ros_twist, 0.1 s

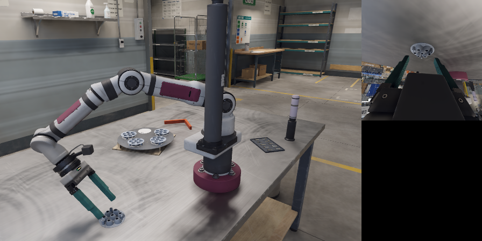R 134 378 45, -55 -32 -77, 50 -87 0, 68. Camera -425 704 510, 61 -72 -33, -77 -64 -1

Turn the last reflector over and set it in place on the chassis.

twist: {linear: {x: -0.001, y: -0.004, z: -0.044}, angular: {x: 0.00, y: 0.00, z: 0.00}}
gripper: {position: 0.068}
